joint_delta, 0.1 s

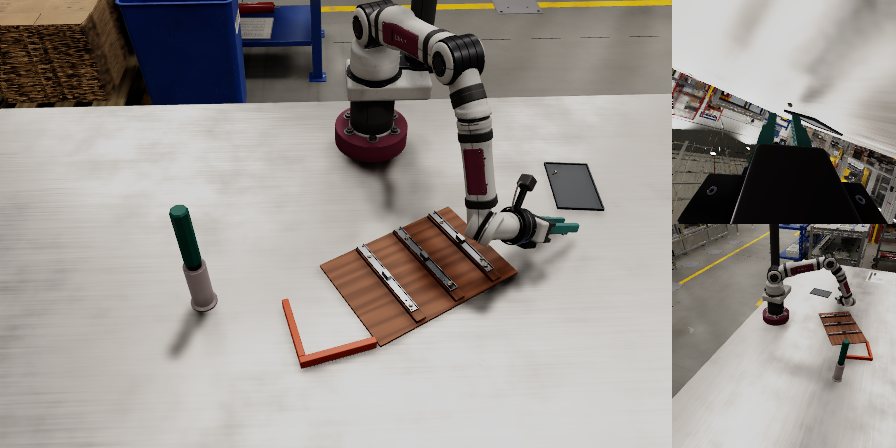R joints -21 70 83 51 83 -15, 325 359 790, -38 83 -41, -80 -52 -31, 21. Camera 1082 -115 1591, -70 2 -72, 3 100 0

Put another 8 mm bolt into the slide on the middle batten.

R508487598633471515500
